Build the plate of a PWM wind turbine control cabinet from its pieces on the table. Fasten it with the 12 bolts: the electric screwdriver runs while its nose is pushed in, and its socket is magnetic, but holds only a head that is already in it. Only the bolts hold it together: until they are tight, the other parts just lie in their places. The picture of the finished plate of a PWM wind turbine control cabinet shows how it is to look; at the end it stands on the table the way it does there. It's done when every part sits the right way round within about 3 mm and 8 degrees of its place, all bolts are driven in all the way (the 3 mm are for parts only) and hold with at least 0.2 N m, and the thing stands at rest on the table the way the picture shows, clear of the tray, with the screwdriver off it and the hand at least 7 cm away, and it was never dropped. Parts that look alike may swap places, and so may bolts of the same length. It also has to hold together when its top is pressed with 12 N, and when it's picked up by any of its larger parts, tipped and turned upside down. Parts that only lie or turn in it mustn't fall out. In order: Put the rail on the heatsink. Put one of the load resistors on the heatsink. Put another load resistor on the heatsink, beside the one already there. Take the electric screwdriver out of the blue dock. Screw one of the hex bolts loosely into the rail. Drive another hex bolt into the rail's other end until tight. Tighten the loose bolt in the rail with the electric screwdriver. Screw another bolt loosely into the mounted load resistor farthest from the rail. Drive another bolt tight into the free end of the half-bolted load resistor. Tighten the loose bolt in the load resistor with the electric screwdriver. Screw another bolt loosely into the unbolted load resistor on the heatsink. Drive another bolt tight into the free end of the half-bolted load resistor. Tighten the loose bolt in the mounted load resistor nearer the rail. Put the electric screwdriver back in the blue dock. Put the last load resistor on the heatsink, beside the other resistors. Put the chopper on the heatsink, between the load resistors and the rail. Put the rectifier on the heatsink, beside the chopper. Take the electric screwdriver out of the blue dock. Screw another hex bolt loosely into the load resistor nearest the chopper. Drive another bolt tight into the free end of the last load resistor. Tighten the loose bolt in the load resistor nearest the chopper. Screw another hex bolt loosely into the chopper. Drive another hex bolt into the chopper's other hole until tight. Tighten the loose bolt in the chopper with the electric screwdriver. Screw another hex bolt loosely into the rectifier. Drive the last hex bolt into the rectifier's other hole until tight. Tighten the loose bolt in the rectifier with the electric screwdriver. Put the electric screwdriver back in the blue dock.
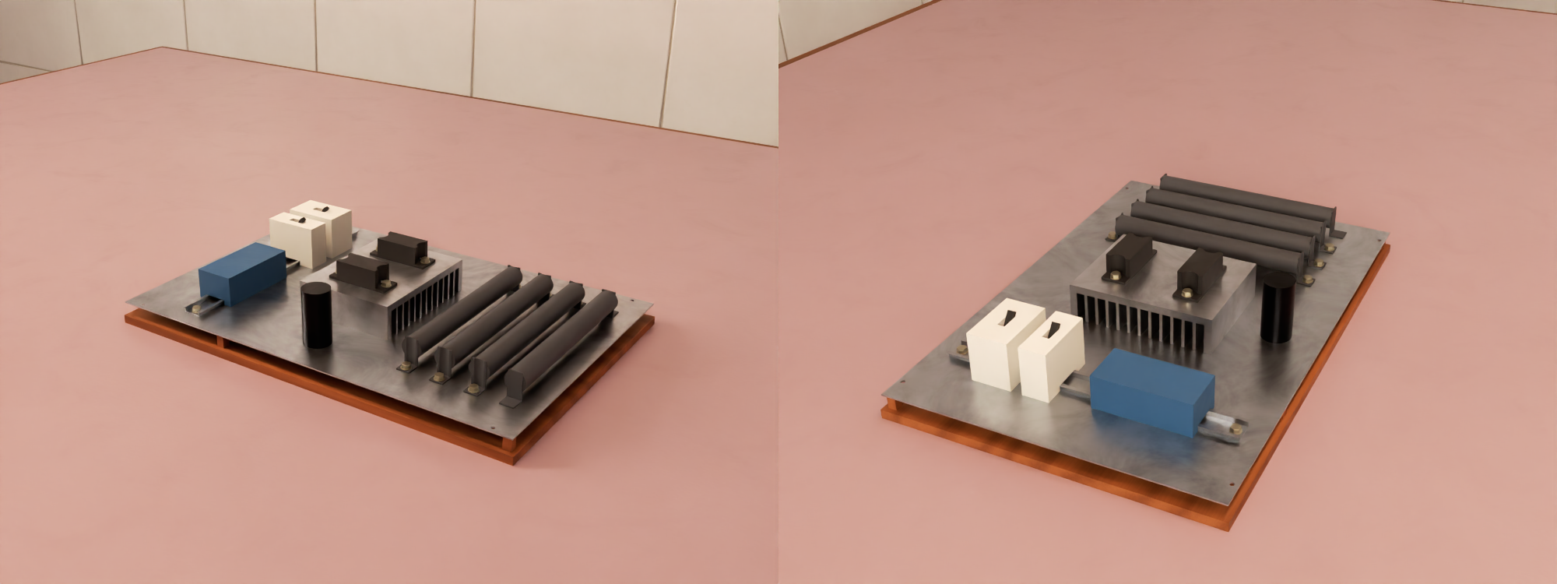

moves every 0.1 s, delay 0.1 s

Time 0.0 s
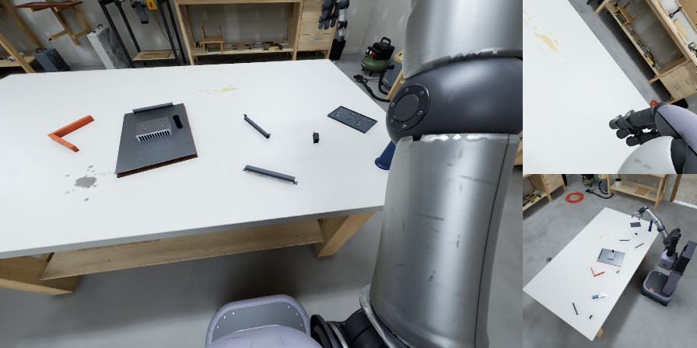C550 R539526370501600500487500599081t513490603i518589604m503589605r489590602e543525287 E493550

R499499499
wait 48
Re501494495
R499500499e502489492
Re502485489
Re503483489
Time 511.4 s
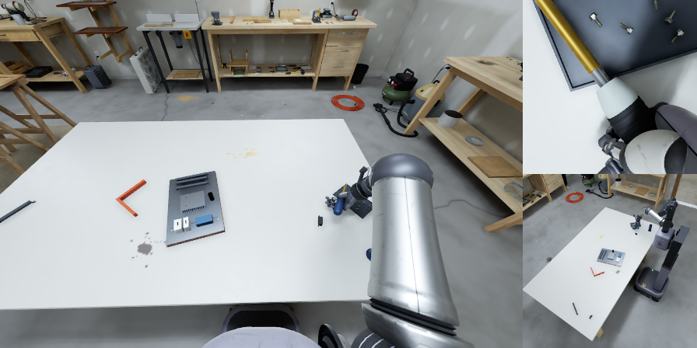C550 R571661351419543539529588463000t514556597i518560604m504531601r490544600e563567301 E500550

hold
R501498501503502503500
R501497502506504508500t503512493
R500496502509505512500
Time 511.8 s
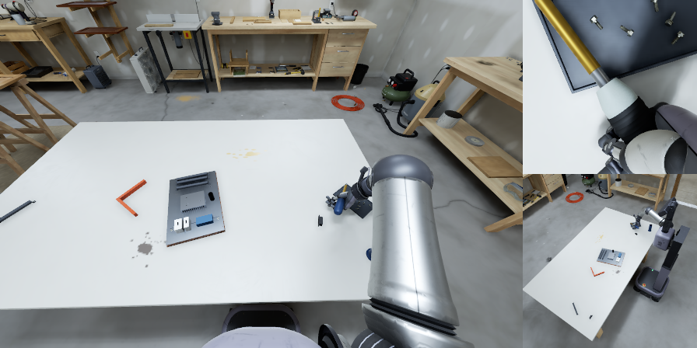C550 R571660352419541541527589464000t514556597i518560604m504531600r490544600e564568301 E500550

R500494502510506515500
R500494502511506516500t504514491
R500494501511507516500t504515490m500497498
R501494501511507516500
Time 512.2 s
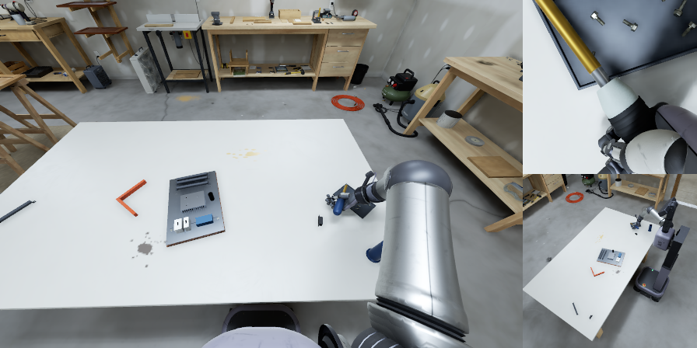C550 R571659352417524550510596472000t514555598i518560604m504531601r490544600e570568299 E500550

R501493501510506516500t503513492e526512486
R500494500508505513500m500497499
R498496498
R498496498504502506500t503514491m500497499r499500500
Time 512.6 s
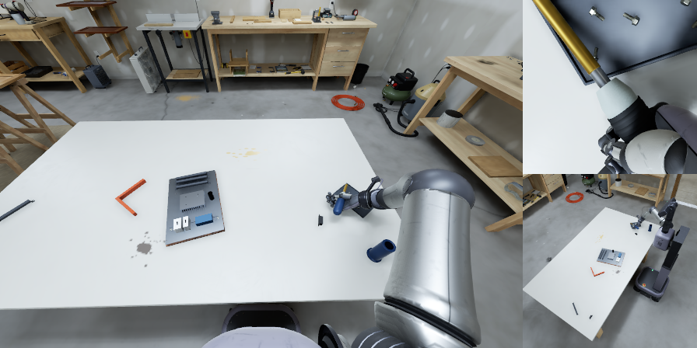C550 R571655353418505558494598482000t514555598i518560604m504532601r490544600e578570295 E500550

R498496498504502507500
R500496499503502506500
R503497501
Rr500500501
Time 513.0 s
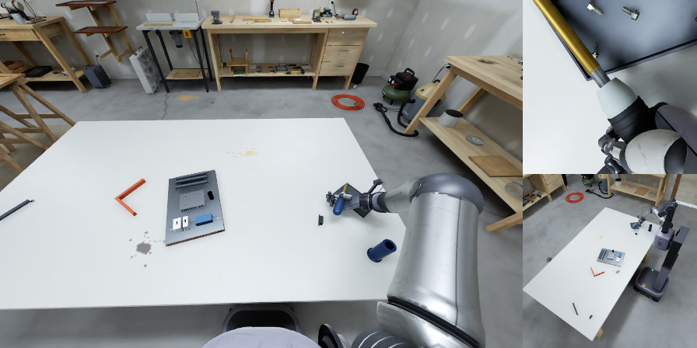C550 R571654352420497559487598487000t514556598i518560604m504532602r489545601e580571293 E500550

Rt503513492
Rr500501501
R500499500500500500500r500502501
Rt503514491
Rr500501500
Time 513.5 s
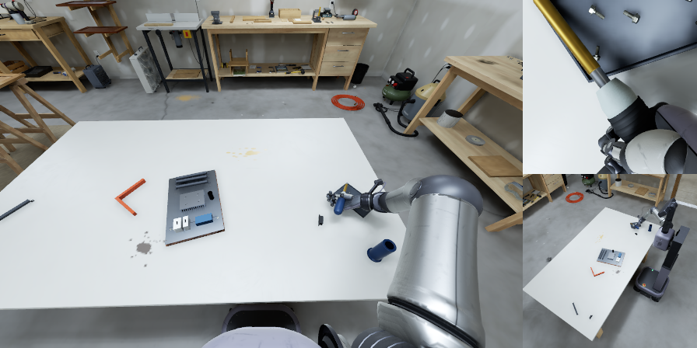C550 R572654353420496560486598487000t514555598i518560604m504532602r489546602e581572293 E500550

Ri499493499r500499499
Rt502513492r500498499
R498499499r501497499
R496498498501500501500
R497497498504503506500r500499500
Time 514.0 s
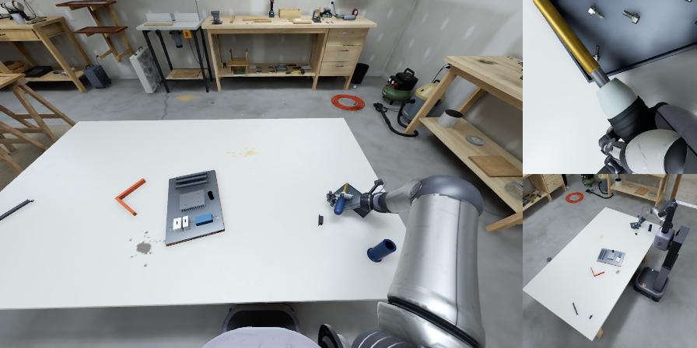C550 R572654353420496560485598487000t514555598i517561604m504532602r489546602e581572293 E500550

R499495499506504510500t503514491i500492499m501496497
R502495500506504510500r500501500
R503496501
Rm501495497
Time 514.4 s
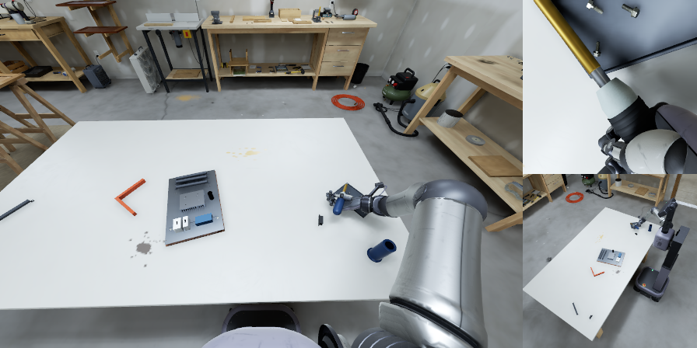C550 R572653353423486562477597493000t514556598i518561605m504531601r489545602e583574291 E500550

R500498501t503512492r500498499
Rr500497499
Rm500497498
Rr500499500
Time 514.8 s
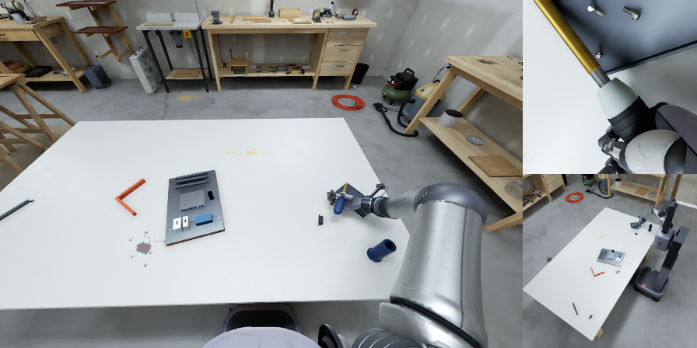C550 R572652353424483563475597495000t514556598i518561605m504531600r490545601e584575291 E500550

Ri499491498m500497499r500501501
Rm500498499r500502501
Rm500498499
R497498498
R497498498501501502500t502511493i500492498r500499499
R498496498504503507500
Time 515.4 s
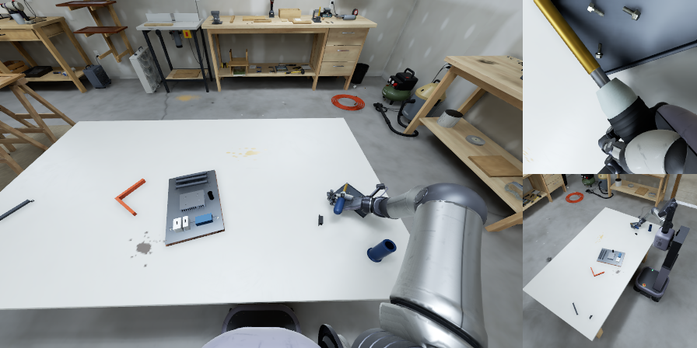C550 R572652353424483563475597495000t514556598i517560605m504531601r490546602e584575291 E500550

R501495498506504510500r500498499
R504496500506503508500
R504496501504502505500
R502498501
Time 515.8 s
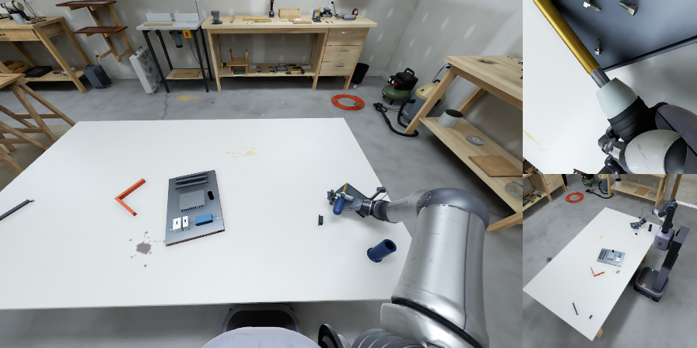C550 R573651353428474564467594501000t514556598i518560604m504532601r490544601e586577289 E500550

hold
hold
hold
hold
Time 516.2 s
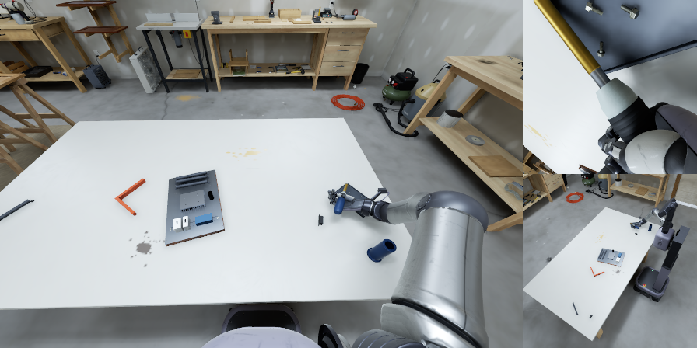C550 R573651353429471565465593503000t514556598i518560604m504532601r490544601e586578289 E500550

hold
hold
hold
R497499498
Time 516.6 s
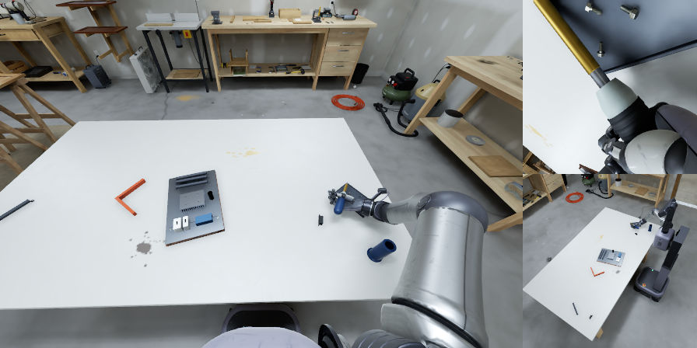C550 R573651353429471565465593503000t514556598i518560604m504532601r490544601e586578289 E500550

R497498498502501503500
R499496498505504509500
R502495499506504510500
R504496500505503507500
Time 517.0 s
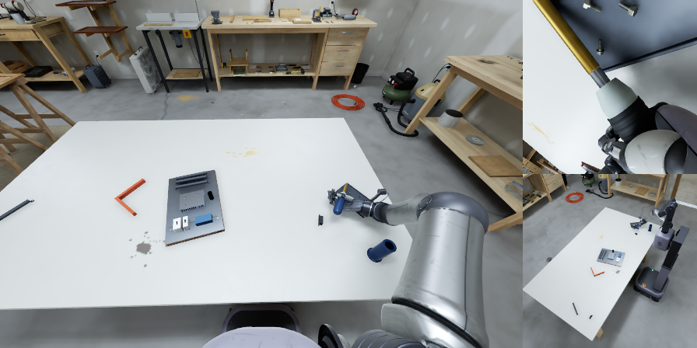C550 R573651353431468565461592505000t514556598i518560604m504532601r490544601e587579288 E500550

R504497501
hold
R500498501
R500499501500500500500
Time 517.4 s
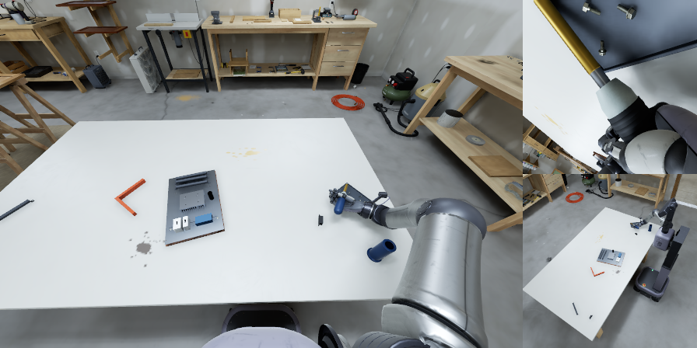C550 R574650353435461565456589510000t514556598i518560604m504532601r490544601e588582287 E500550

Rr500501500
hold
hold
R499498500r500499500
R498499499
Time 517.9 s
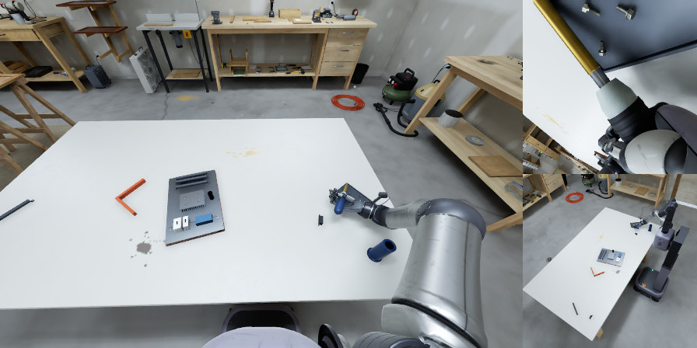C550 R575650353436460566455589510000t514556598i518560604m504532601r490545601e588582287 E500550

R496499498
R496498498
R497497497
R497497497498498497500
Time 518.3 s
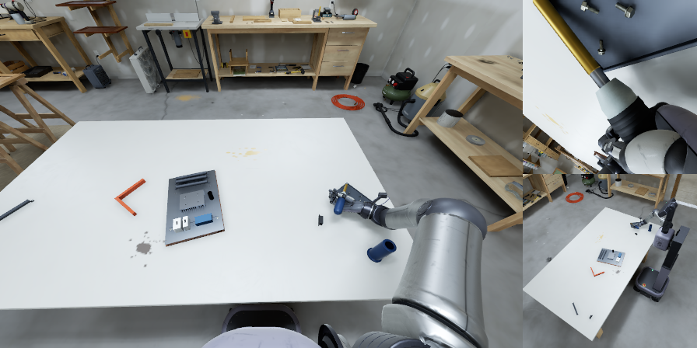C550 R574650353436460565455589510000t514556598i518560604m504532601r490544601e588582287 E500550

R497498497496497494500
R496500498493495489500
R496501499491494485500t501510494
R495503499489493483500
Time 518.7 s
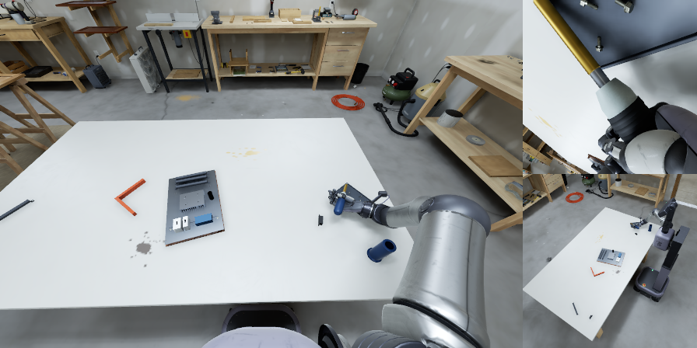C550 R573650352432466565460591506000t514556598i518560604m504532601r490544601e587579288 E500550

R495503499488492482500
R496504498488492481500t502511493r500501500
R496504498488491480500t502512493
R497504498488492480500
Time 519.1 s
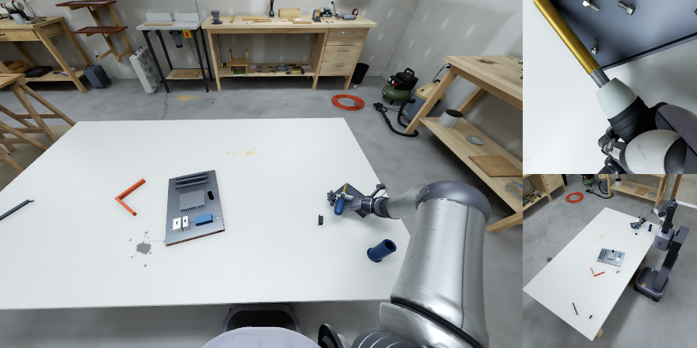C550 R572652352422487562478597492000t514556598i518560604m504532601r490544601e583572291 E500550

R497504498488492481500r500499500
R498505498488492481500t502513492i499492499
R498505498488492481500
R498505498488491480500
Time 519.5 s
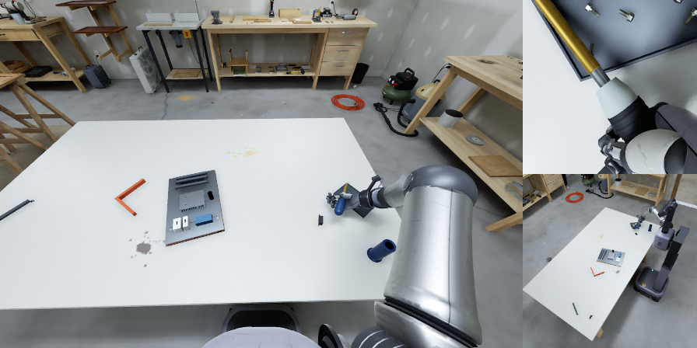C550 R571655351417512554499597478000t514555599i518560604m504532601r489545601e576567295 E500550

R498504497488492480500
R499503497489493483500r500501500
R499501498492495487500
R499501500495496491500
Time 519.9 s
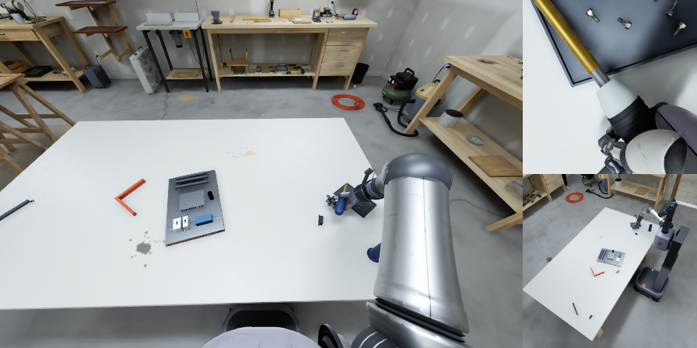C550 R571657350417535544521592466000t514555598i518561605m504532601r489545601e566564299 E500550

R499502501497498495500r501498500
R500502502
R502501503
Rr500501500
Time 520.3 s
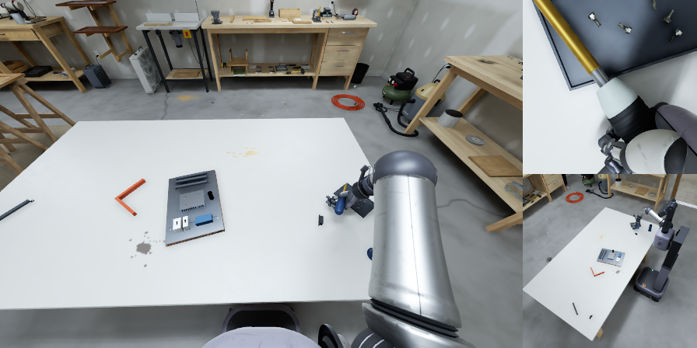C550 R571659351419543539529588463000t514555598i518561605m504532601r490545601e563565301 E500550

hold
hold
Rr500498499
hold
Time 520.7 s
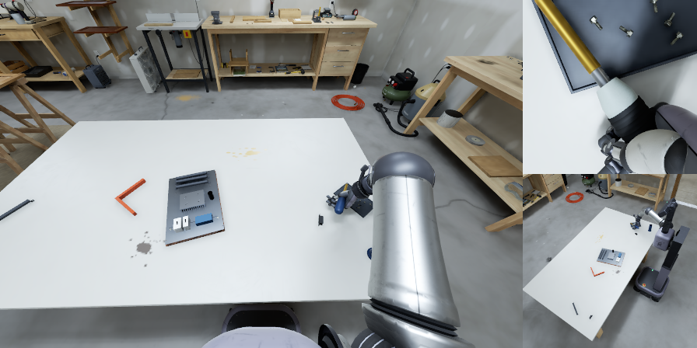C550 R571659351419543539529588463000t514555598i518560605m504532601r490546601e563566301 E500550

Rm500498499
Rr500500501
hold
R498499499
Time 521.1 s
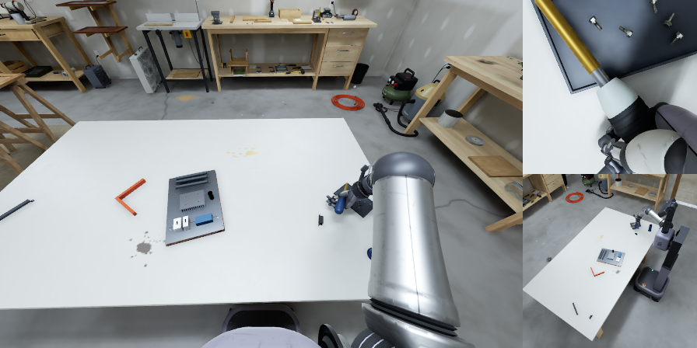C550 R571659351419544540529588463000t514555598i518560605m504532601r490544601e563566301 E500550

R497498498502500501500r500501500
R497497499505502506500r500502500e515498494
R498496500508504510500r500501500
R500496501507504509500r500498499
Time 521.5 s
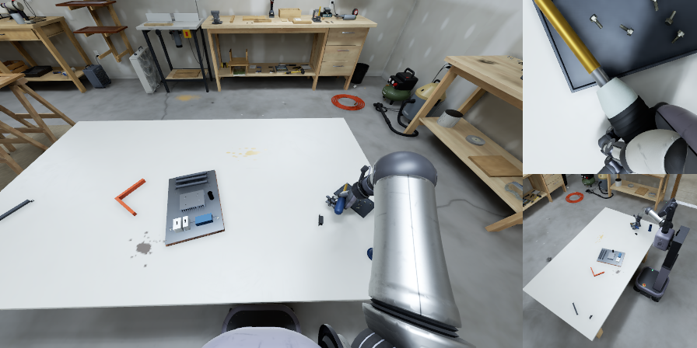C550 R571659351419541541527589464000t514555598i518561605m504532601r490546602e564565300 E500550

R501496502r500496499
hold
Rr500499500
Rr500503501
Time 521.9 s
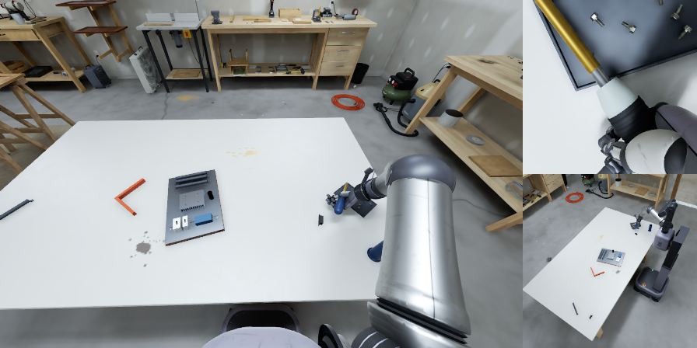C550 R571657352417532546519593469000t514555598i518561605m504532601r490544601e569565299 E500550

hold
Rr500501500
Rr500497499
R500499500
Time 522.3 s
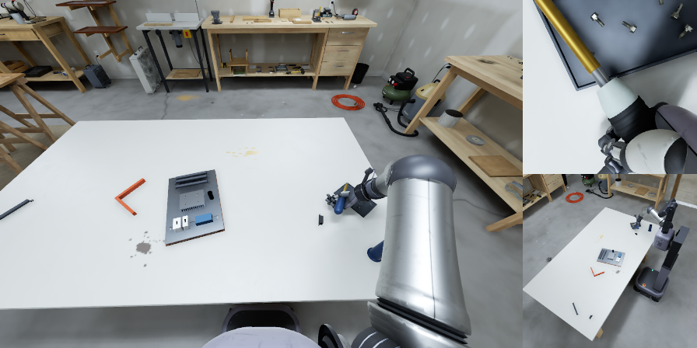C550 R571657352417532547518593469000t514555598i518561605m504532601r490546602e569565299 E500550

R499499500
R498499498r500501500
R497498498501500502500r500502501
R497496499505503508500
R499495500507504510500r500499500
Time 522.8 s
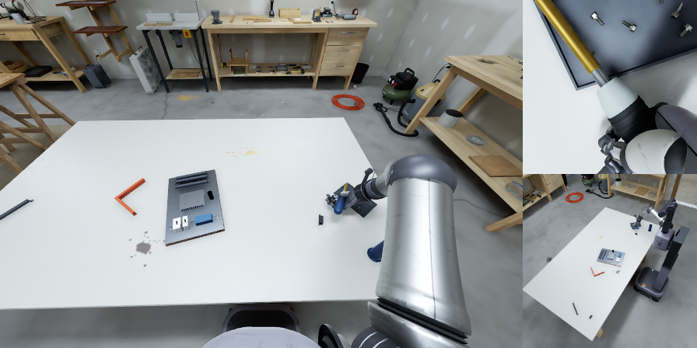C550 R571657352417531547518593469000t514555598i518561605m504532601r490546601e569565298 E500550

R502495501506503508500m500498499
R503496502
Rr500500499
Rr500501500
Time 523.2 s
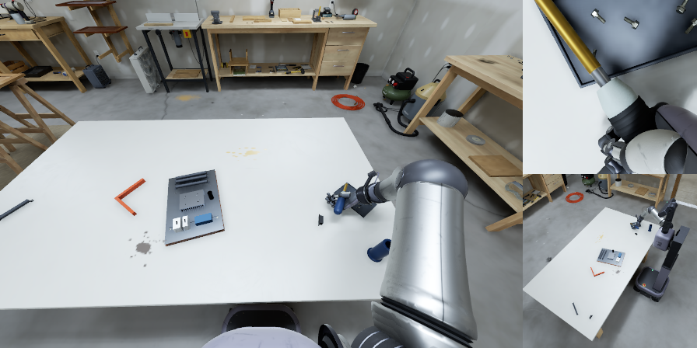C550 R571656352417521551508596475000t514555598i518561605m504532601r490545602e573566297 E500550

R500499501500500500500r500500499
Rr500498499
hold
Rr500499500
hold
R499499500
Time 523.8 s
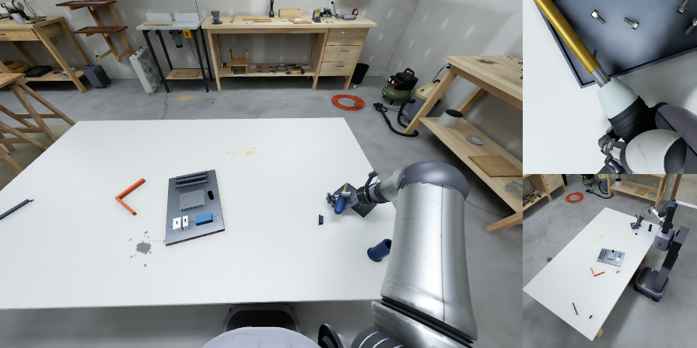C550 R571656353417520552507596475000t514555598i518561605m504532602r490545601e574567297 E500550

R498499499
R498498499502501503500
R498495499505503509500t501513492
R500494500506504510500
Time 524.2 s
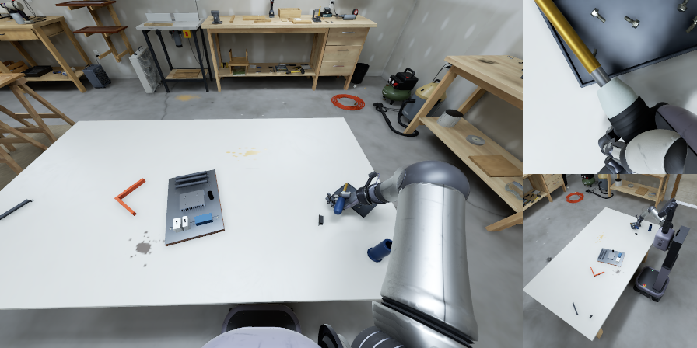C550 R571656352417518553506597476000t514555598i518561605m504532602r490545601e574566296 E500550

R502495500505503508500
R502497501
hold
Rt502513491
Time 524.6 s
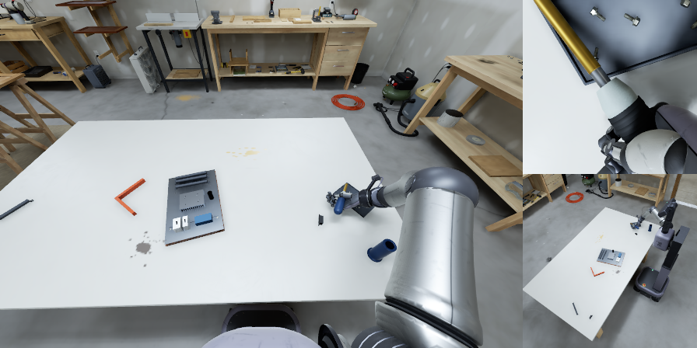C550 R571654353418508556496598481000t514555598i517560605m504532602r490545601e578568295 E500550

hold
hold
Rt501511493m500497499
Rt501510494i499491498
hold
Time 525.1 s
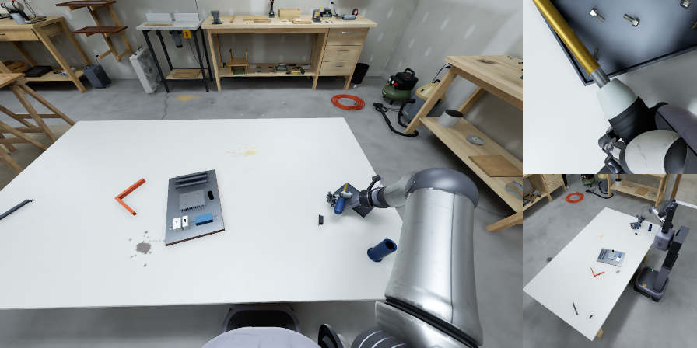C550 R571654353418508556496598481000t514556598i517560605m504532602r490545601e578569295 E500550

R500498500t501511493
hold
R500497499t502512492i500492498
R499495498t502512493m500497498
R499491496
R499485494
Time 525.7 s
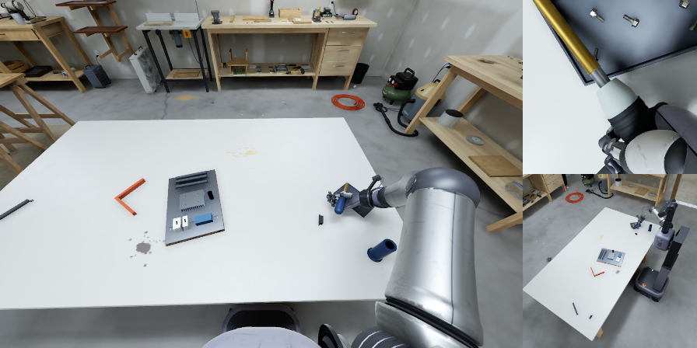C550 R572654353418507556496598481000t514556598i517560604m504532602r490545601e578568294 E500550

R499481492
R499481493t502513491
R498485495
R499490497499500499500
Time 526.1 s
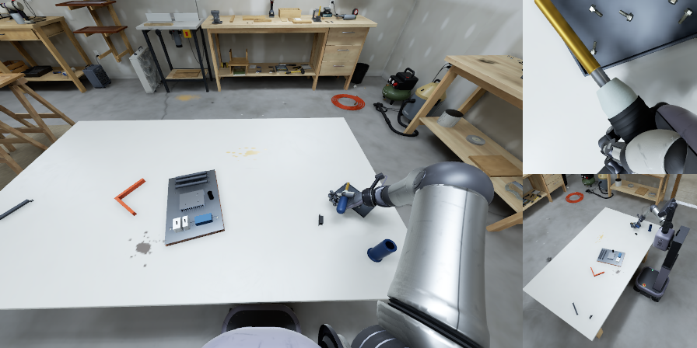C550 R572649351418508556496598481000t514555598i517560604m504532602r490545601e578563293 E500550

R499493499498501500500t501511493
R500491500496504500500t501510494
R502488501493507501500
R505486503490512503500
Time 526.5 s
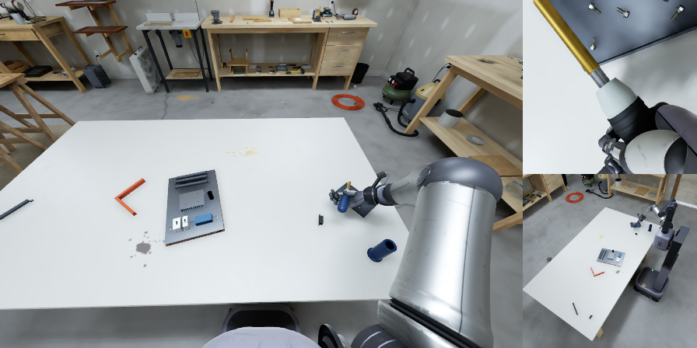C550 R572647350418508557496598479000t514556598i518560604m504532602r490545601e577561293 E500550

R508486505487515504500t501512493
R510488506484517505500
R511488506483518505500r500500501
R512489507483518505500t502513492
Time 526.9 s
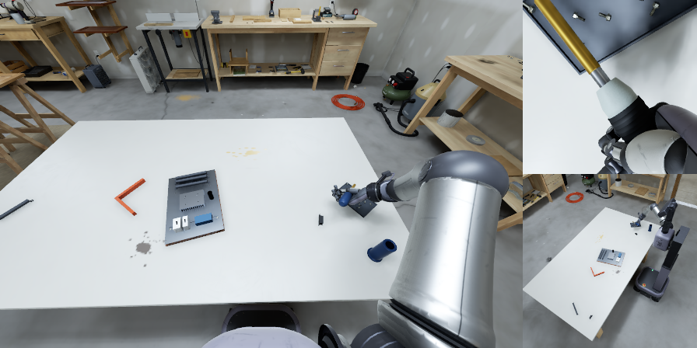C550 R574643352427513567488594468000t514555598i517560604m504532602r490545601e575557293 E500550

R512490507483519506500r500501501
R512490508483519506500t502513491r500502501
R512490508483519506500t502513492
R512490508484518507500r500501500
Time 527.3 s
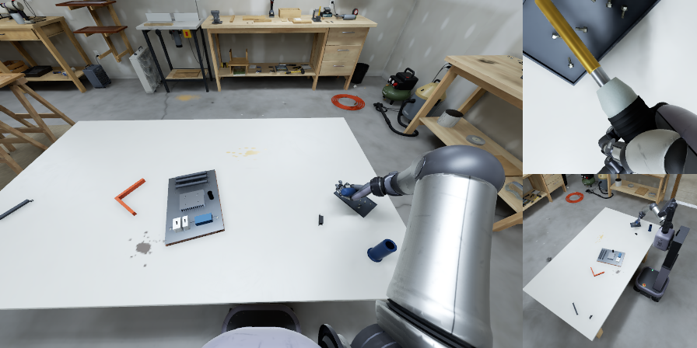C550 R579641355441523577474585455000t514556598i517560604m504532602r489546602e573555294 E500550

R513490508485518509500t501511493r500499499
R513490508486519511500
R513490508487519512500r500497499
R513490508488519513500
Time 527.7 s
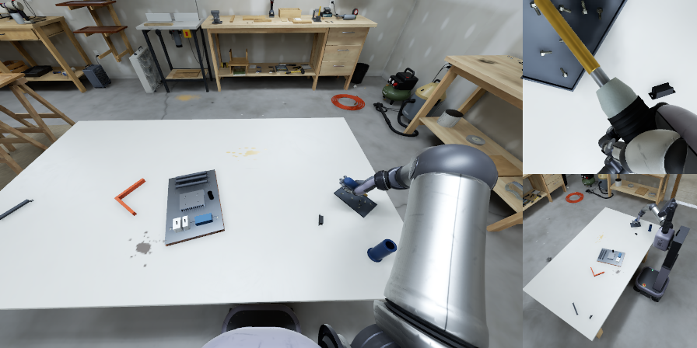C550 R584639358455532583456574448000t514556598i517560604m504532602r489547602e572556294 E500550

R513490508488519513500
R513490508488519513500m500497498r500501500
R512489508488518513500r500503501
R512489508488518513500r500502501
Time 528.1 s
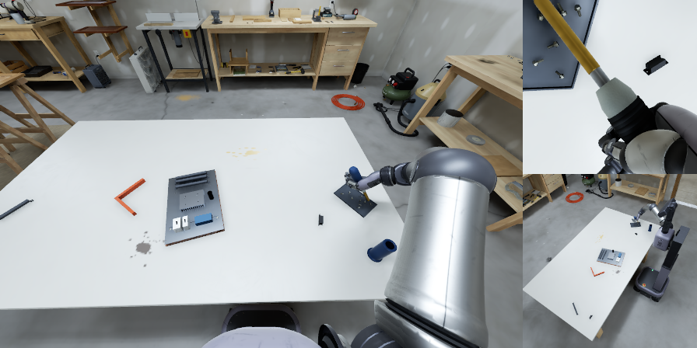C550 R588636361468537587436559451000t514556598i517560604m504532602r489545601e574558294 E500550

R512490507489517513500r500499500
R510492506491515511500r501497499
R507493504493512508500r500498499
R504495502495508505500r500500499
